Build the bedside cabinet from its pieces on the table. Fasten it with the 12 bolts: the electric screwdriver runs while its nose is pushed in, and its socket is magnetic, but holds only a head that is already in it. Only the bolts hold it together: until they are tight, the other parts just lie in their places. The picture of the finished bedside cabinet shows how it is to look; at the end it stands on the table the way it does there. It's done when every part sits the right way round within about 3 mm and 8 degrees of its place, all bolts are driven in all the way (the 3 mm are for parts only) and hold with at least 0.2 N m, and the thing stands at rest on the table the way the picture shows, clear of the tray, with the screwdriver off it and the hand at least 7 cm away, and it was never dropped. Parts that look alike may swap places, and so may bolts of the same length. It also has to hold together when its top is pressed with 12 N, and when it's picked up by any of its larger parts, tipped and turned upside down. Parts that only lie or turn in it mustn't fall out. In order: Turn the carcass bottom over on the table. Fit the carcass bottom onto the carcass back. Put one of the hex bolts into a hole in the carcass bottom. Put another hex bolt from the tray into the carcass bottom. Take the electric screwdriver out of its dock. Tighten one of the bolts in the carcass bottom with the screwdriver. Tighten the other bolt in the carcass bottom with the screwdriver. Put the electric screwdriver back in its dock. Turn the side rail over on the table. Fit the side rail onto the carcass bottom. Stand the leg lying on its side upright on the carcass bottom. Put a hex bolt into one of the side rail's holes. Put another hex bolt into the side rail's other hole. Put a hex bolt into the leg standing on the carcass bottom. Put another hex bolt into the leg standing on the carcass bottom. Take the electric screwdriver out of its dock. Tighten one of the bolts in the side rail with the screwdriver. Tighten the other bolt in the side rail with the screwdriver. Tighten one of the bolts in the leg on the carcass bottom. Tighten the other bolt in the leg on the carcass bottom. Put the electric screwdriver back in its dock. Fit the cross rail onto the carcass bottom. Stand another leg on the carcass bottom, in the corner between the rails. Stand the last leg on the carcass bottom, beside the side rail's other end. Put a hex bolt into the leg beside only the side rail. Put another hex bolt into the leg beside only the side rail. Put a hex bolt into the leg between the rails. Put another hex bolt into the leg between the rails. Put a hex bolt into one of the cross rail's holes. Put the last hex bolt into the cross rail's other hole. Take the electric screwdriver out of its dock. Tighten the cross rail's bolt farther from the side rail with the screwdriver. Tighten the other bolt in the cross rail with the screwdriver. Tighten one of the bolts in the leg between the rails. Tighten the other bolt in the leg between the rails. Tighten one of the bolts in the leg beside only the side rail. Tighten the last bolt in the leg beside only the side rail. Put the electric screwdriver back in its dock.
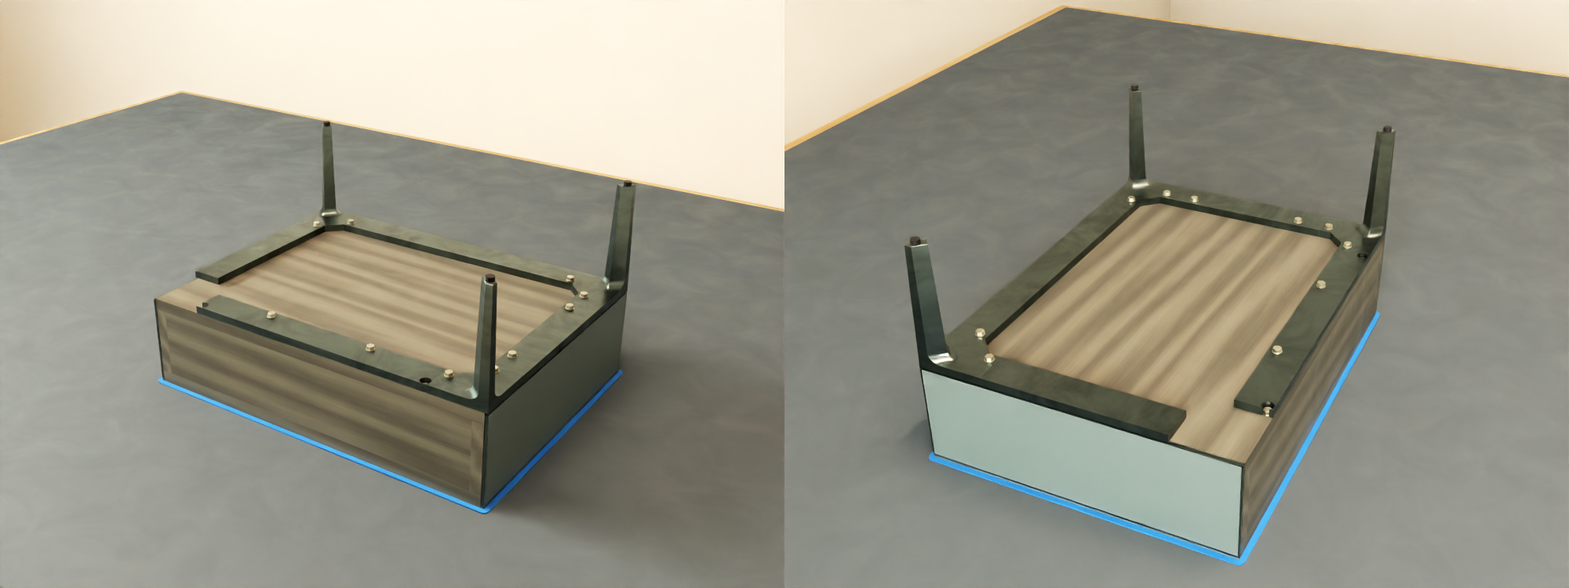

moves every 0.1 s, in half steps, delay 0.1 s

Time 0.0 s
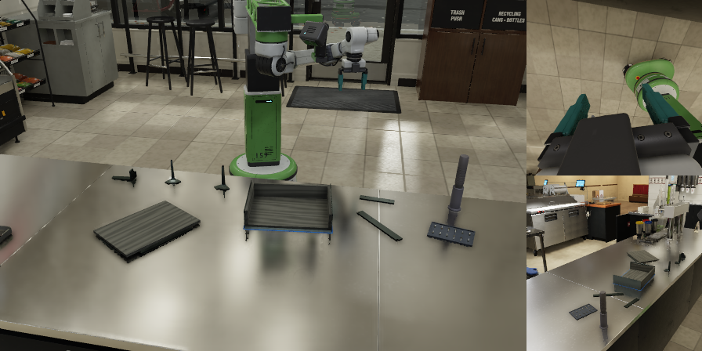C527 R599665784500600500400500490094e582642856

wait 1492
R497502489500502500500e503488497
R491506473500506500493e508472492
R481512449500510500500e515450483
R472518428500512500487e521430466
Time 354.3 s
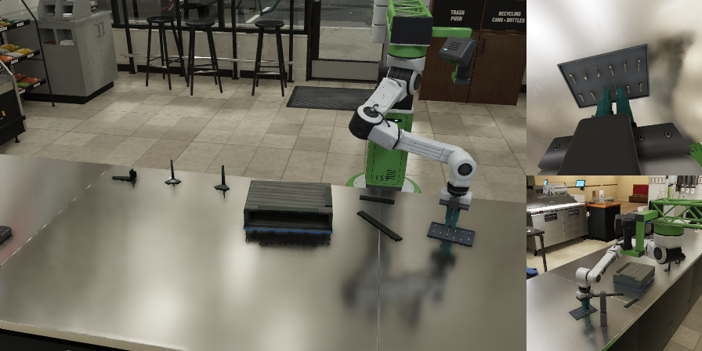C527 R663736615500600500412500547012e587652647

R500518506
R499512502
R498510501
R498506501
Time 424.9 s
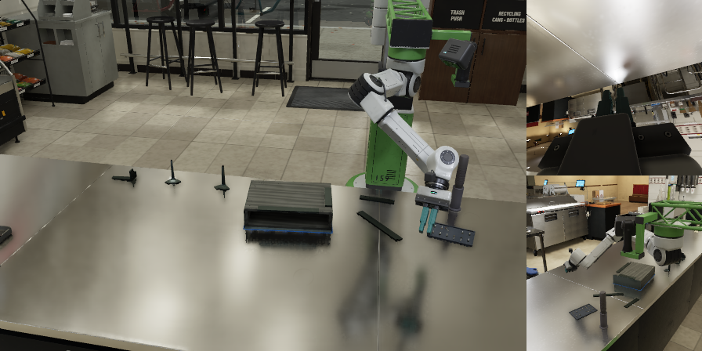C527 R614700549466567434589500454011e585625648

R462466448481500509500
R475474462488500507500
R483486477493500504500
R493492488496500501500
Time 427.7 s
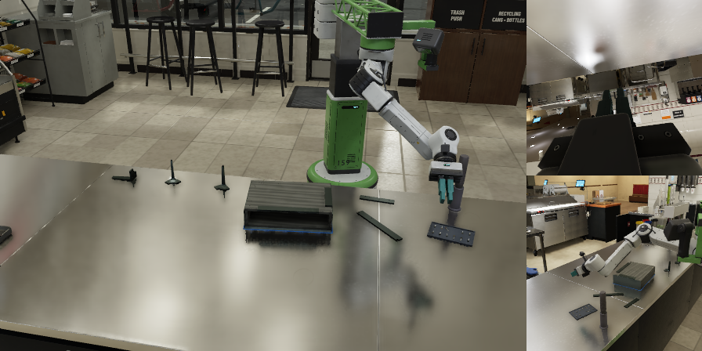C527 R641692583485553417598500482011e592627682

B463461535
B465463532
B467466530
B470469528
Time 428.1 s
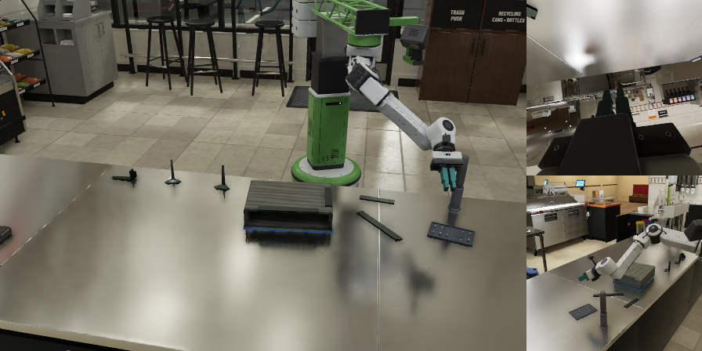C527 R651692602494553416600500492011e591627696

B473472524
B477476521
B481481517
B486486513
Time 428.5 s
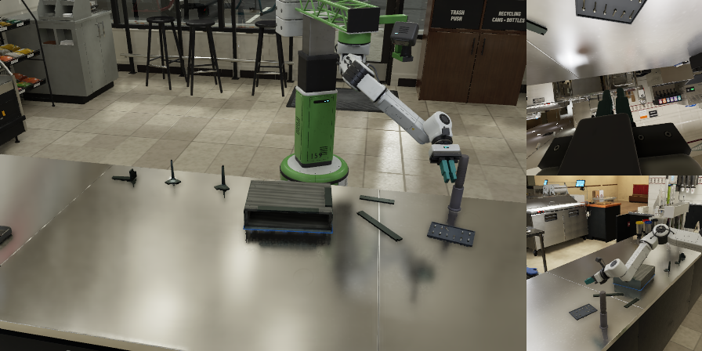C527 R656692616500553415600500500011e590627705

B490490509
B494494505
hold
hold
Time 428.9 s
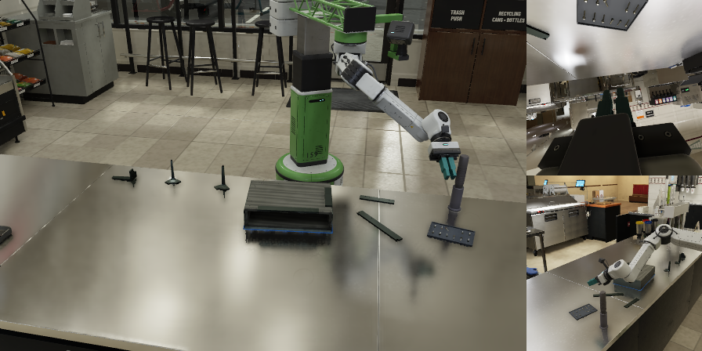C527 R658692620502553415600500502011e589627709

hold
hold
hold
hold
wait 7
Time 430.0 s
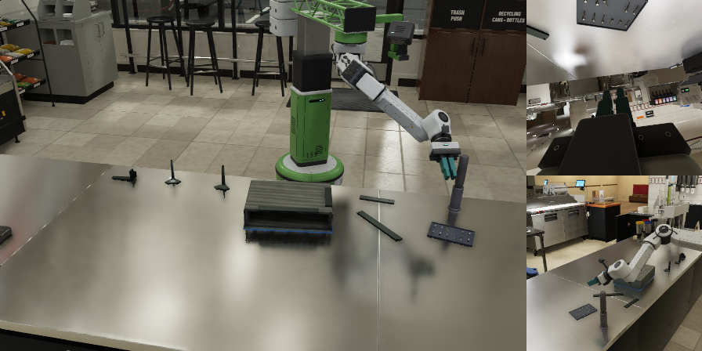C527 R658692620502553415600500502011e589627709

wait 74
R500508500
R500526500e493540496
R501552502
R501574502
R507590506
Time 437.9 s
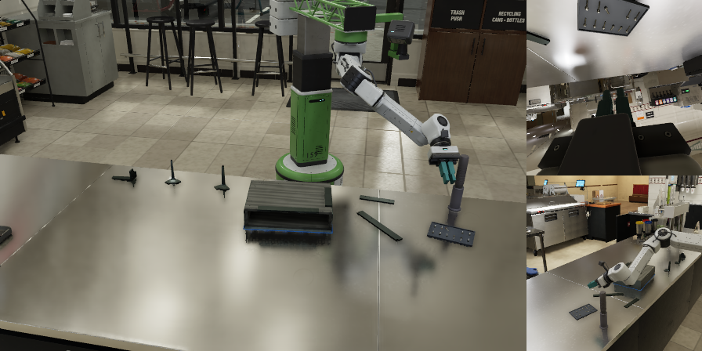C527 R657698620502553416600500502011e588634709

R507598506498498499500e505596503
R505598505
R504594501
R504576499
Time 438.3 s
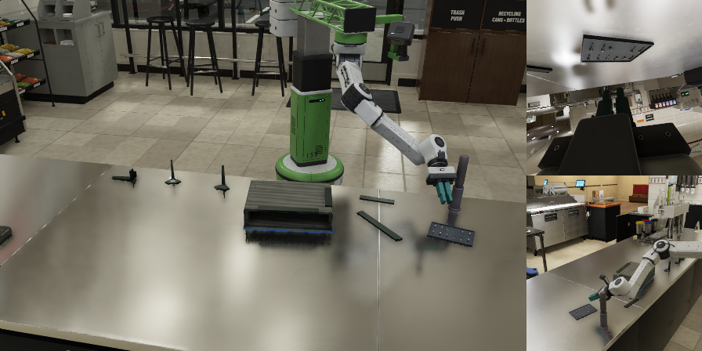C527 R659719621502553415600500502011e590653709

R501564502e511554511
R497542503e503544513
R497524503e497532510
R499510502
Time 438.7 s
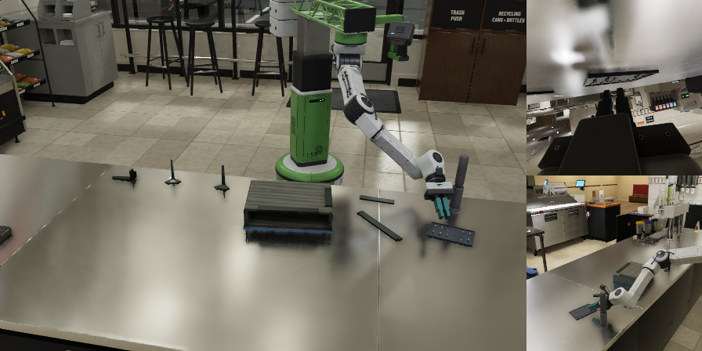C527 R659733621502553415600500503011e593664712

R499504502
R500498500
hold
hold
hold
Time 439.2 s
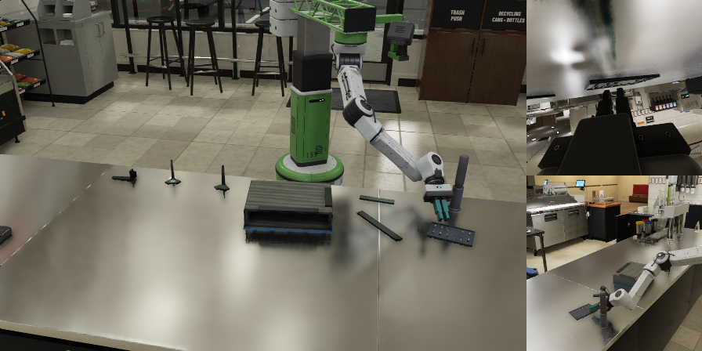C527 R659735622502553415600500503011e593667712

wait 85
R501500496500502500500
R504504485500506500500
R506506477500510500500
R507508475502510501500
R504508478500508500500
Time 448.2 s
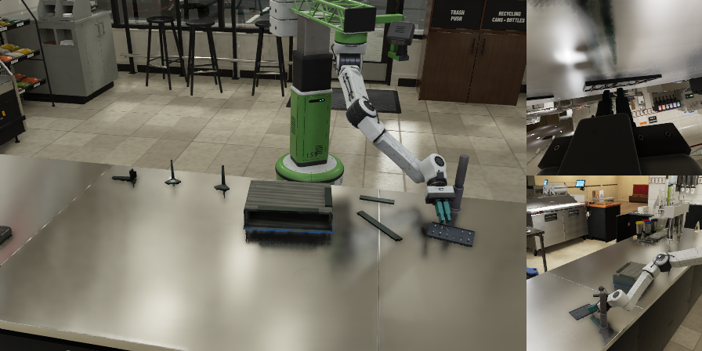C527 R660736619499553415600500499011e598668712

R502506486500506500500
R500504492
R505502497
R506500500
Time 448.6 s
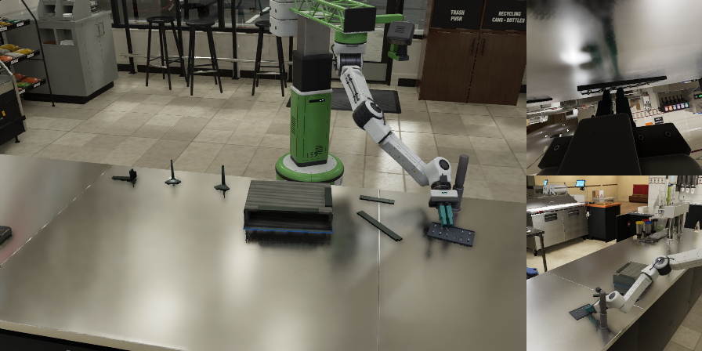C527 R660737615495553416600500494011e604670713

hold
hold
R498500499500500500497
hold
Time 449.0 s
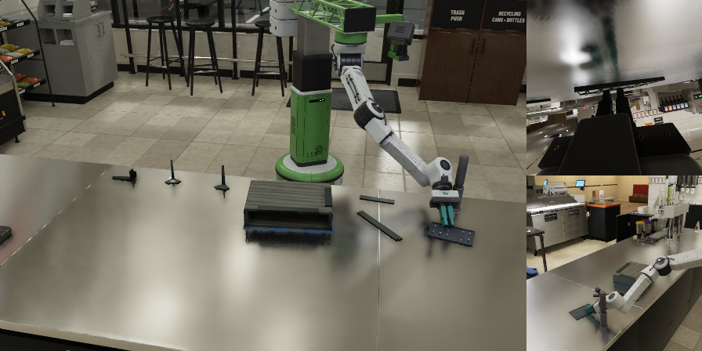C527 R661737615495553416600500494011e605670714

hold
hold
R500500500500500500504
hold
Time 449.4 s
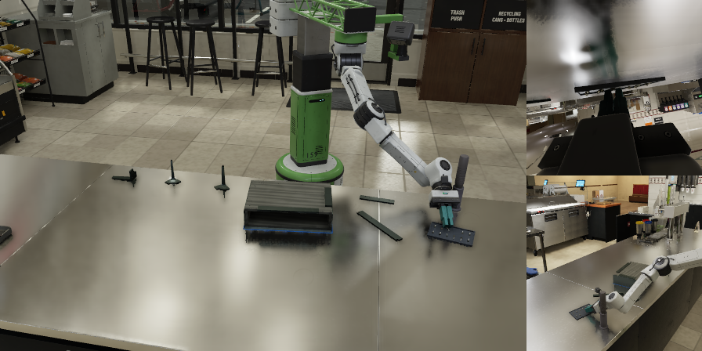C527 R661737615495553416600500494006e605670714

hold
R501502502
R501504504
R499506502
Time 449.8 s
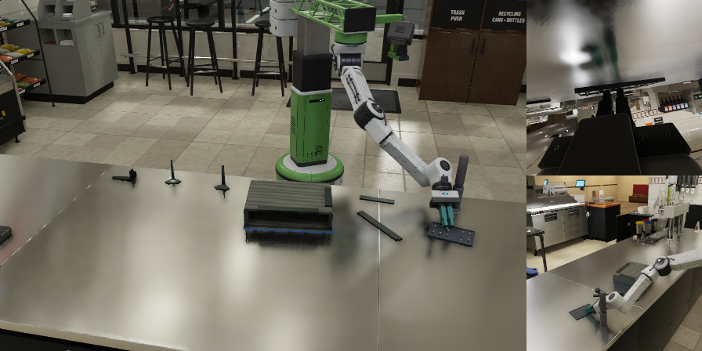C527 R661738615495553416600500494010e605671714

R498504501
hold
hold
R500502500500500500490
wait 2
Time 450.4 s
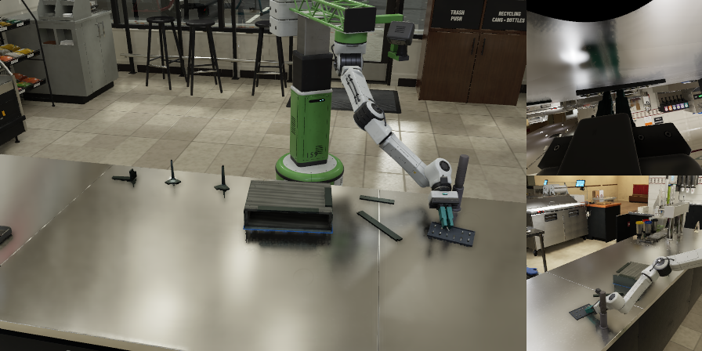C527 R661738615495553415600500494010e605671714

hold
hold
hold
hold
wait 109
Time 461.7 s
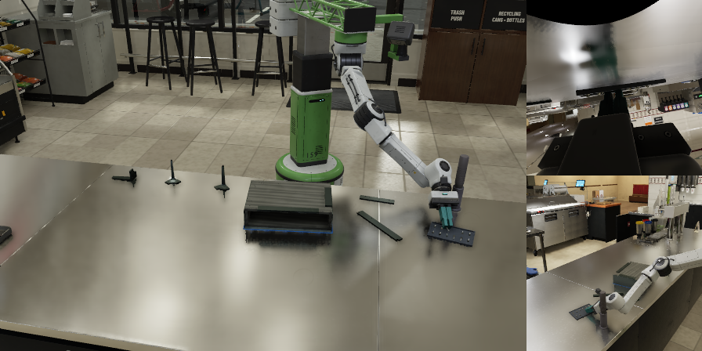C527 R661738615495553415600500494006e605671714

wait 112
R500488500
R496472501501502496500
R467456499502514484500
R437450502506528471500
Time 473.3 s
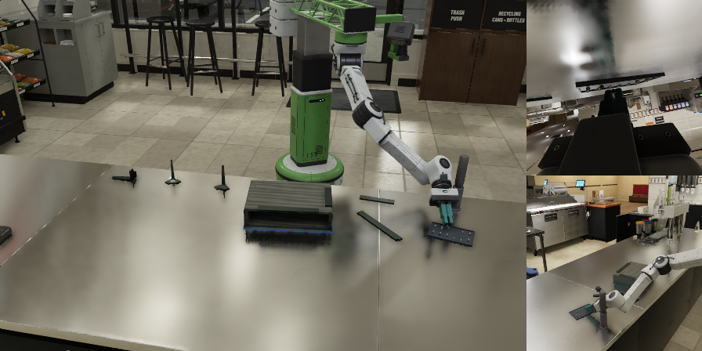C527 R660735615495554416600497492006e603669713

R418446505508536461500
R411448507508538456500
R406450504508540455500
R405450499509542453500e418486513
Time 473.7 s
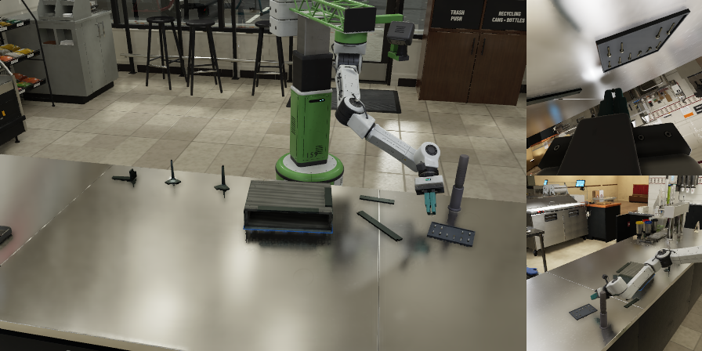C527 R642723616490561421589470466006e585665712

R406450502509542453500
R407450506511542453500
R411458509510542455500
R414466510508542456500
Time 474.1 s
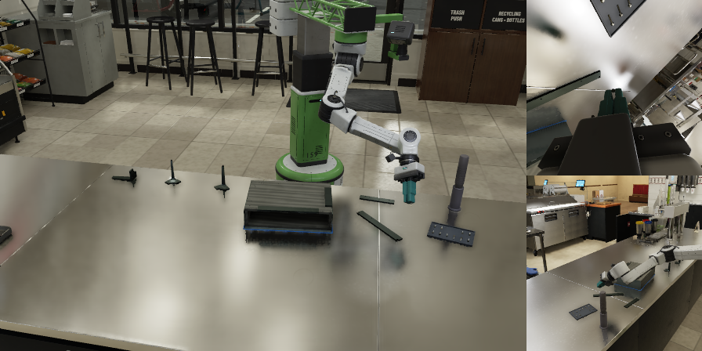C527 R622713617490570429559446439006e568663716

R419482517508544456500e442514530
R420496526508546456500
R421500533507546458500
R422500535507546460500
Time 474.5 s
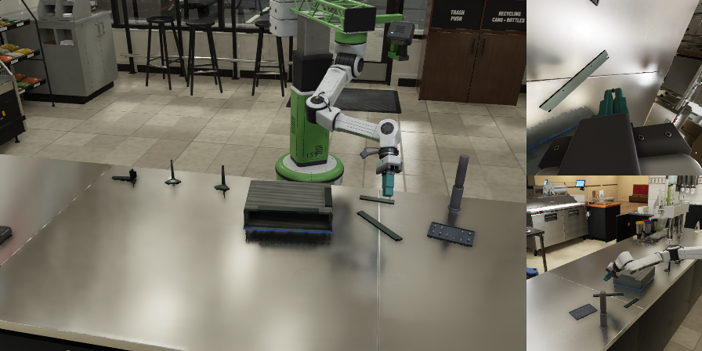C527 R604709622492576436515438423006e555666723

R424498537507546460500e453528543
R425500540507548460500
R426500542507548460500
R432502546507548460500
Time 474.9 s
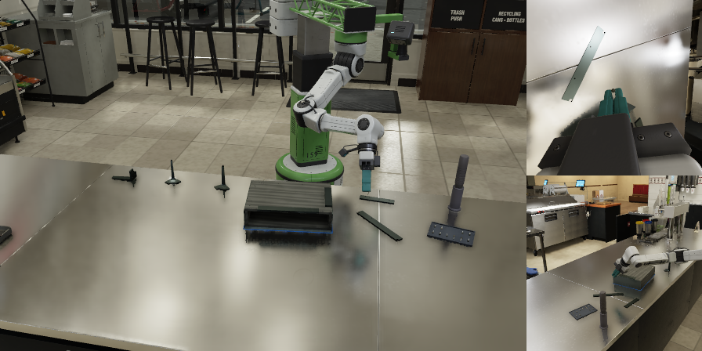C527 R587709630494582442469444423006e544673732

R432502552508548463500
R436506560508548463500e471536554
R440504562507550465500
R443502565509550465500
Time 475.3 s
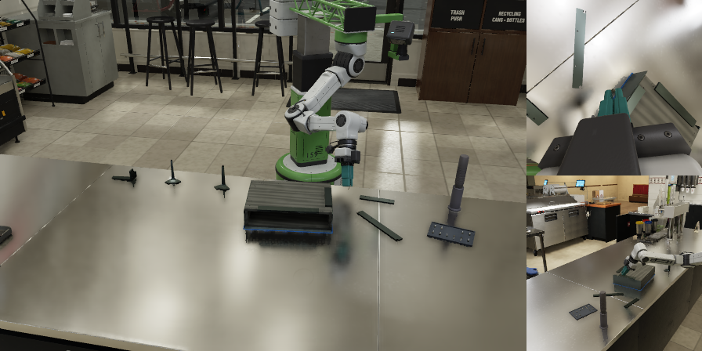C527 R573710642499585448429462440006e537682744

R448506569509550465500
R450506571509552465500
R451508574511552466500e493542556
R451510574511550466500
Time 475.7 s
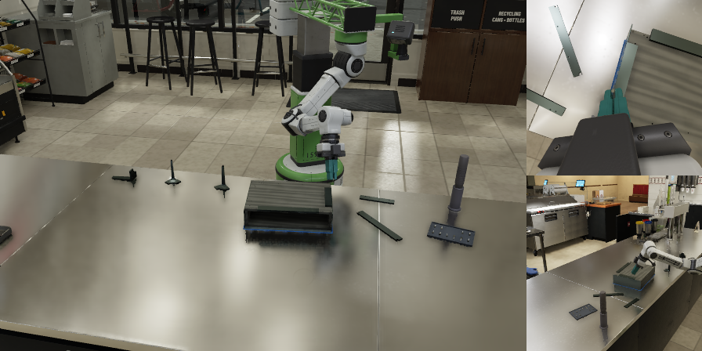C527 R561711657503588453405488471006e535693757

R454512570511548468500
R462512564510544472500
R475520545507530481500
R487528525505514491500
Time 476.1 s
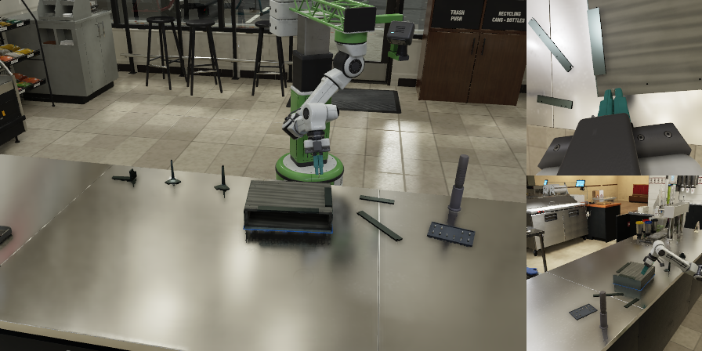C527 R552714671508590458401511505006e536702769

R497526510e506512516
R501518502500502500500
R500510500
R500504500500500500500
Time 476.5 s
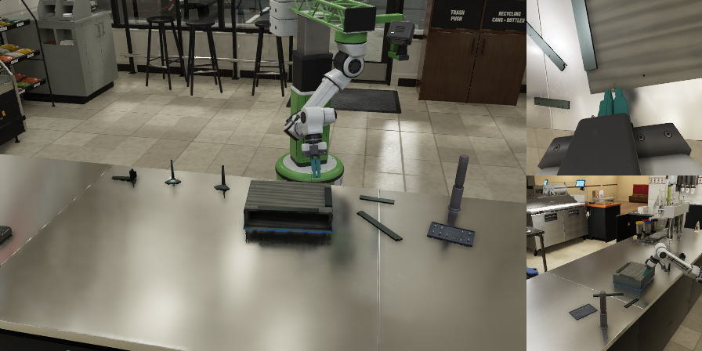C527 R551719674509591458401514510006e538706773

hold
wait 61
R502500499
R505504497501500498500
R505504497
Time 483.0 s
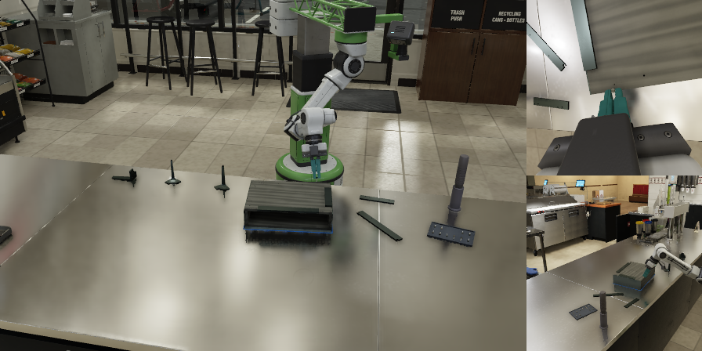C527 R551719673509591458401514509006e538706773

hold
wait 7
R502500501
hold
hold
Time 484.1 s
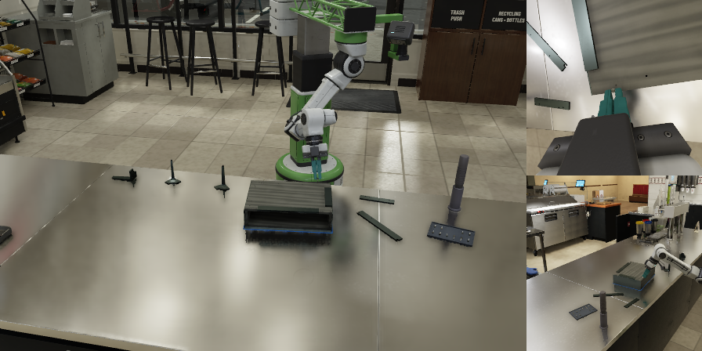C527 R552720673509591459402515509006e538706773

R500502500
R500504500
R500504500
R500502500
R500502500
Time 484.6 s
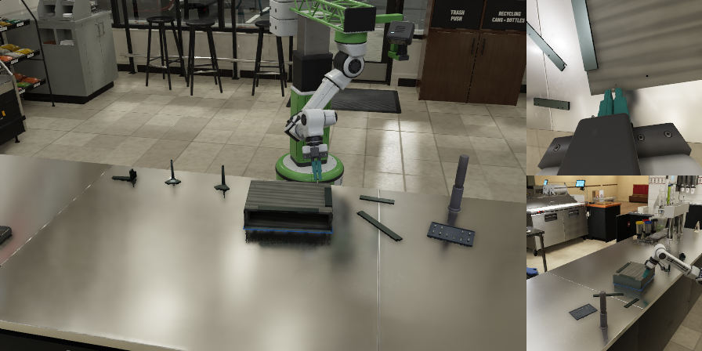C527 R552720673509591459402515509006e539706773

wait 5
R500500500
hold
hold
hold
R500500500
R500502500
hold
hold
